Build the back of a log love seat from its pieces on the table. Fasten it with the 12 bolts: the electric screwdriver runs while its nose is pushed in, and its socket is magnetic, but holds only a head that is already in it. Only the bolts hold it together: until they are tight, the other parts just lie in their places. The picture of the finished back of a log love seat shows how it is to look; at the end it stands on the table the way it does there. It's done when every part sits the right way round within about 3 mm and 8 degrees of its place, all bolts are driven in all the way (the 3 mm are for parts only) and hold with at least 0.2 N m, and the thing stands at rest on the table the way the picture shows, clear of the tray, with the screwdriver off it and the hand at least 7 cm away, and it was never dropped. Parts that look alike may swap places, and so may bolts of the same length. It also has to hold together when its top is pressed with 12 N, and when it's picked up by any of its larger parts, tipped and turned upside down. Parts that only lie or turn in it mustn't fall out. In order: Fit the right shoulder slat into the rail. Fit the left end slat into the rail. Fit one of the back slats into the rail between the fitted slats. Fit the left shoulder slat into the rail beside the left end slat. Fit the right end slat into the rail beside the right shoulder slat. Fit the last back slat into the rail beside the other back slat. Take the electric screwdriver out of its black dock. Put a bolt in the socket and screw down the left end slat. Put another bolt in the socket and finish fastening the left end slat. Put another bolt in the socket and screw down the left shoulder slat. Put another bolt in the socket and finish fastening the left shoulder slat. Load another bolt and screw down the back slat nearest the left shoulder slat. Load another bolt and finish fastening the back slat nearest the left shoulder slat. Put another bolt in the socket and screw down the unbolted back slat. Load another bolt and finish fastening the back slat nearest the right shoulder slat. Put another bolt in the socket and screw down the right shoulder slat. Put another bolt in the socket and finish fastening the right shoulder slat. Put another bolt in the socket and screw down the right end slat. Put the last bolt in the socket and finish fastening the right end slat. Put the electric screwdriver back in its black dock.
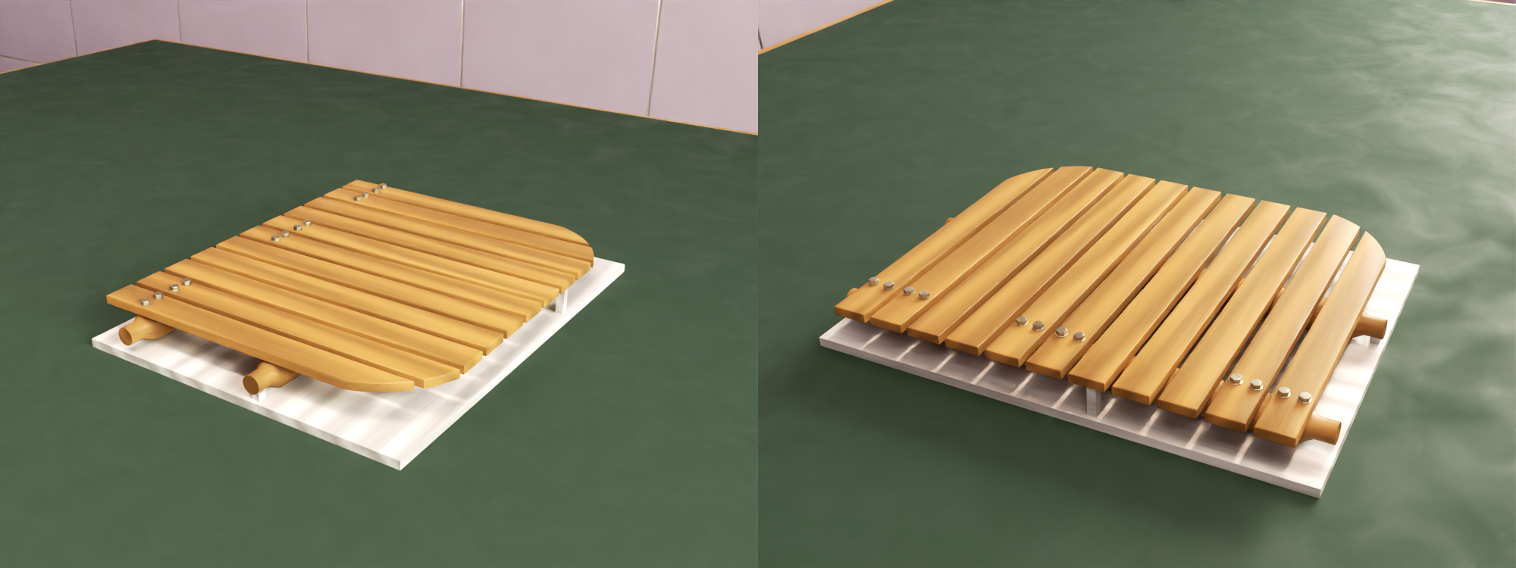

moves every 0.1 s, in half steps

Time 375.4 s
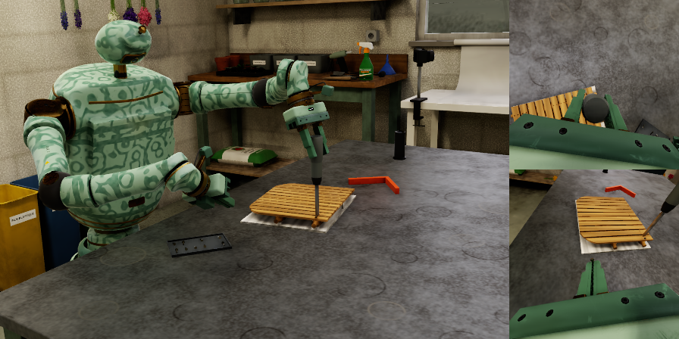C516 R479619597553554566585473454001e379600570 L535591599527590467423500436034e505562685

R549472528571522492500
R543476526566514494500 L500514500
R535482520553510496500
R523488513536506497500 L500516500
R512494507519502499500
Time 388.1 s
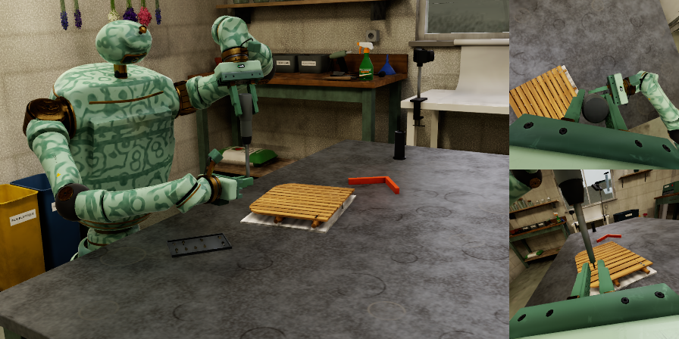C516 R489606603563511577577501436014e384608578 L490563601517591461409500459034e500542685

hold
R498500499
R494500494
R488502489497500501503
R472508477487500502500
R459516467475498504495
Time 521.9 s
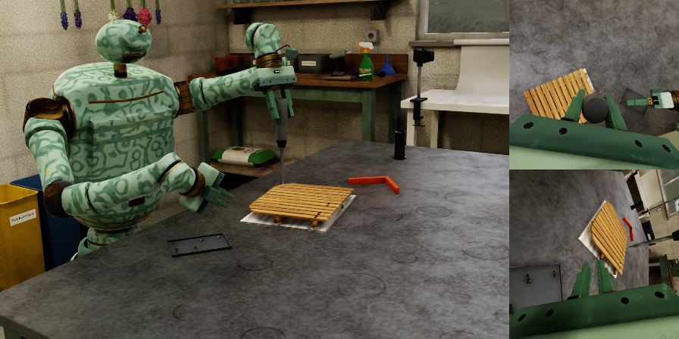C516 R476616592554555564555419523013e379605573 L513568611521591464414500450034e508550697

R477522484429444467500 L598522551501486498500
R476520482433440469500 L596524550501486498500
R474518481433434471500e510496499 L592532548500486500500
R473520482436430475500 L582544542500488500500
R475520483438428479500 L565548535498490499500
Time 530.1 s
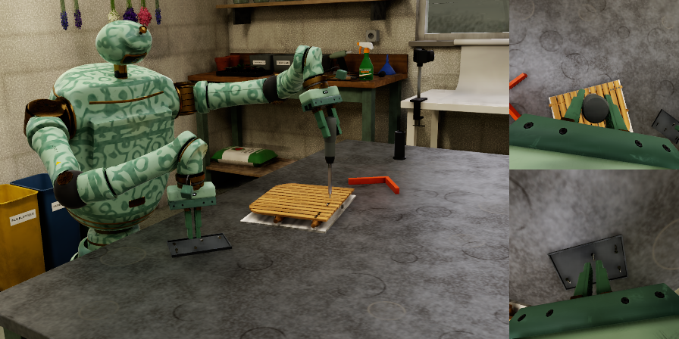C516 R455633575500600500403500476008e386599573 L547585627527591467423500436034e513562709

R500516500500496500500 L498506499
R499522502500494500500 L499510502
R497524501 L499510502
R497520501 L499508502
R499514502500498500503 L497504501
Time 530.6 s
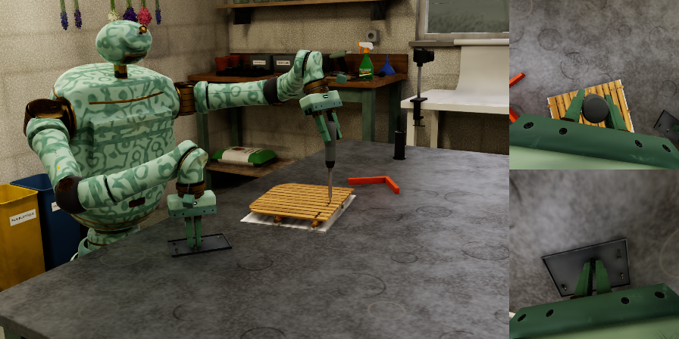C516 R455639575500600500404500473009e385603575 L547588627527591467423500436034e513563710

R499506502500498500503 L497504501
R499502502500500500489 L497504501
L497504501
L497502501
L499502502
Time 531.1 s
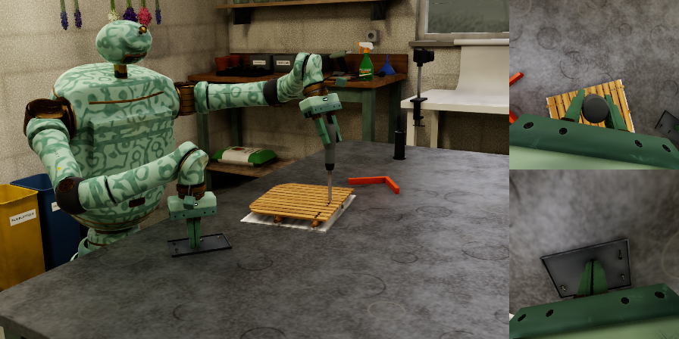C516 R455639575500600500404500472001e385603575 L547590627527591467423500436034e513564710

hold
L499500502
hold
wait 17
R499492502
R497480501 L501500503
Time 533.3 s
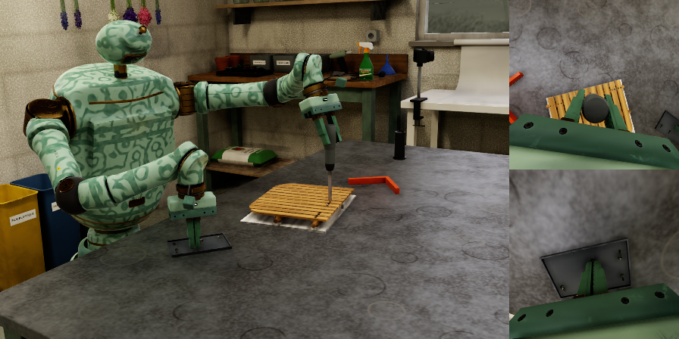C516 R455639575500600500404500472001e385603575 L547590627527590467423500436034e513565710

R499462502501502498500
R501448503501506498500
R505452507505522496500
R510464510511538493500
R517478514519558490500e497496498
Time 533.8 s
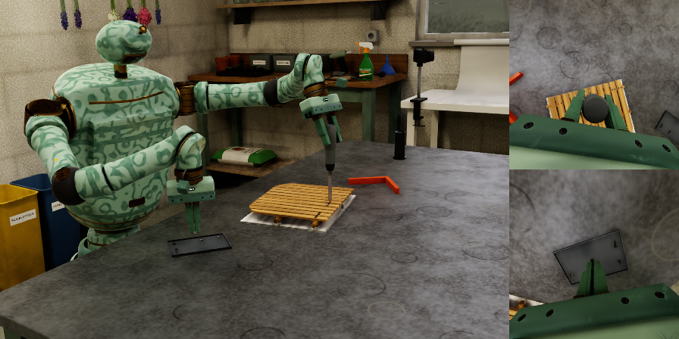C516 R456629577504600504401504487002e385596571 L547590627527590467423499436034e513565710

R523486520527574490500
R527490525533584491500
R527490525536588493500
R527490522540588498500
R527490522543586501500
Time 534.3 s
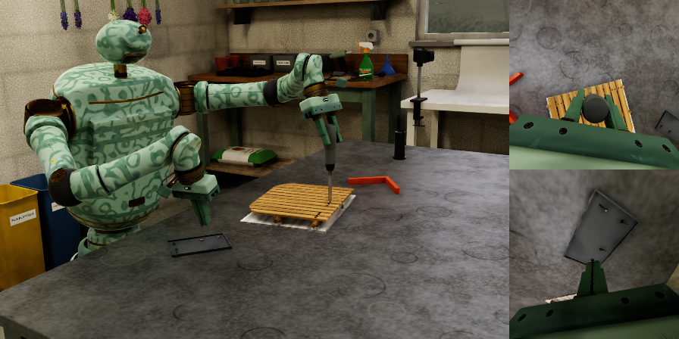C516 R463626582520595524419503558001e383597571 L547590627527591467423500436034e513565710

R527488522547584506500e494514503
R527488522550582510500
R526488524552578513500
R527488522556576515500
R528488523558574519500
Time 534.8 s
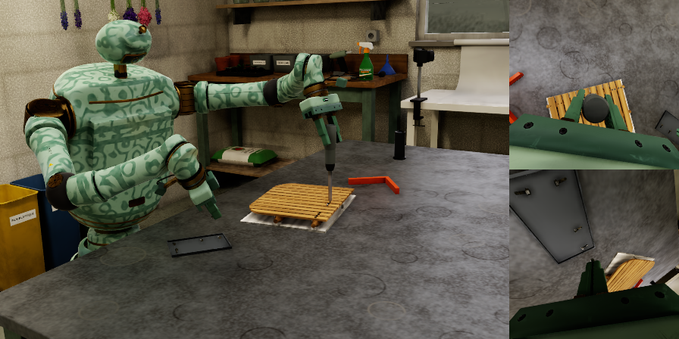C516 R470623587536582544479461590001e381600571 L547590627527591467423500436034e513565710

R527488525561570523500
R526486524561566526500
R526486524565564528500
R525486521567560531500
R522486522570556535500
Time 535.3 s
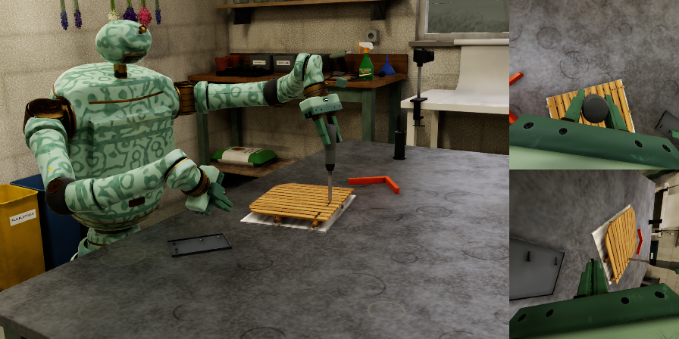C516 R477620593550563560540422549001e380603573 L547590627527591467423500436034e513565710

R522486522572550536500
R525486521572548539500
R525484521576542541500
R523484520577538543500
R521484519577532543500
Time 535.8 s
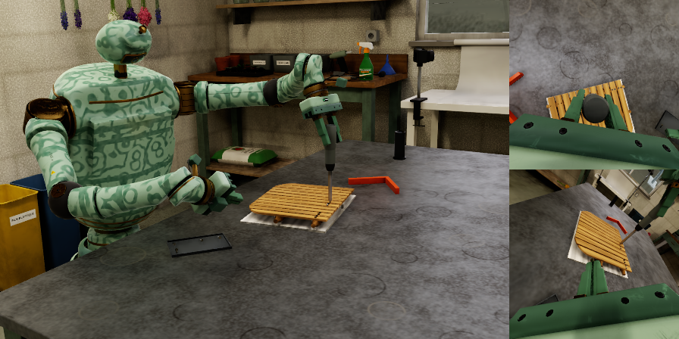C516 R484617598559538572573436474001e381606575 L547590627527591467423499436034e513565710

R523484520578528544500
R521486519573522541500
R518488517565516539500
R511490513548510529500
R505494507531506518500
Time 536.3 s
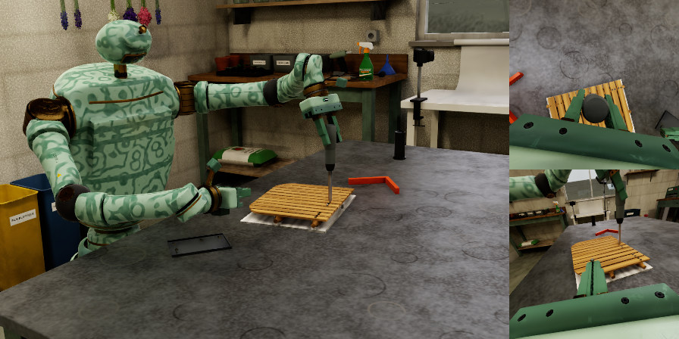C516 R489614602563514577578493438001e384609578 L547590627527591467423499436034e513565710

R502496504516504509500
hold
hold
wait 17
L500502500
L500506500
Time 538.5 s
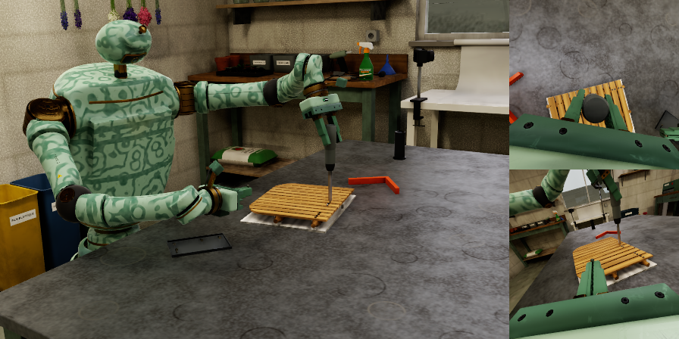C516 R489614603564511576577500436001e384610579 L547590627527591467423499436034e513565710

L500510500
L500512500
hold
L500508500
L498510499
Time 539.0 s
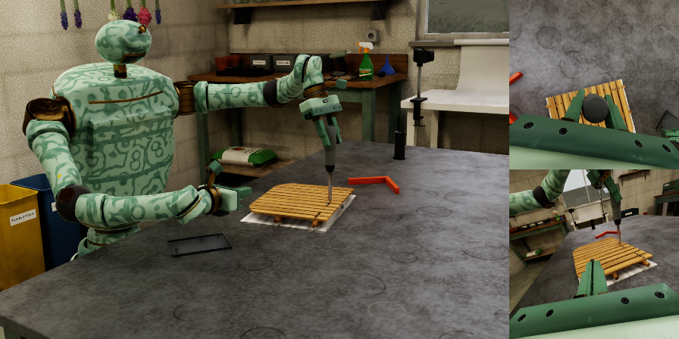C516 R489614603564511576577500436001e384610579 L547591627527590467423500436034e513565710

hold
L499508502
hold
hold
L500510500
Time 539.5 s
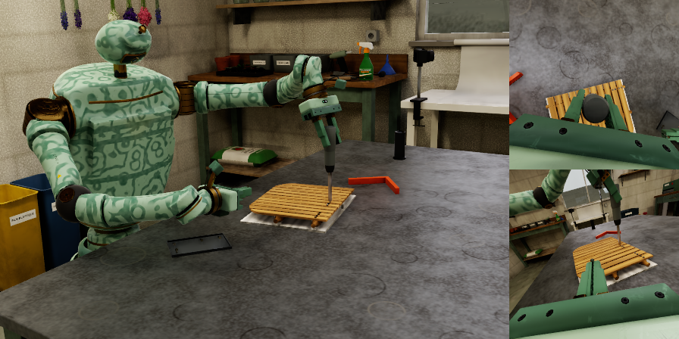C516 R489614603564511576577500436001e384610579 L547591627527590467423500436034e513565711

hold
L500510500
L500512500
hold
hold
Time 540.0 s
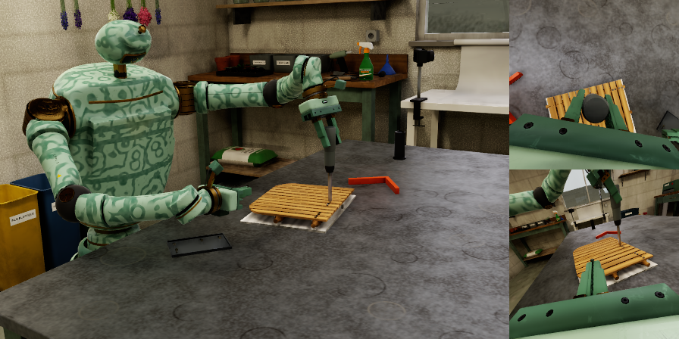C516 R489613603564511576577500436001e384610579 L547591627528590467423500436034e513566711

hold
hold
L500512500
hold
L500512500
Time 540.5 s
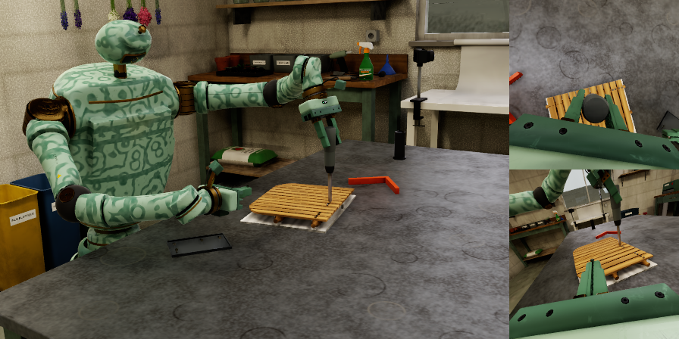C516 R489613603564511576577500436001e384610579 L547592627528590467423500436034e513566711

hold
hold
hold
hold
hold
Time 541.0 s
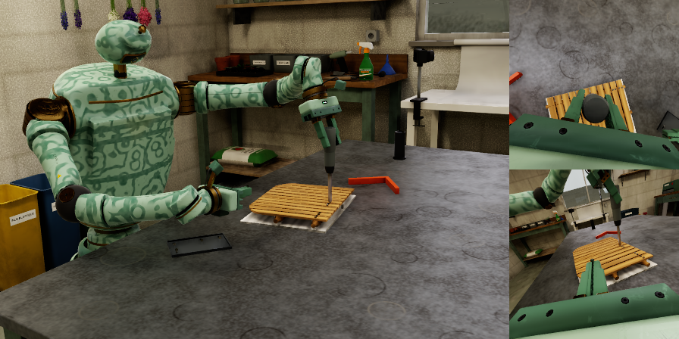C516 R489614603564511576577500436001e384610579 L547592627528590467423500436034e513566711

hold
hold
hold
hold
L500510500
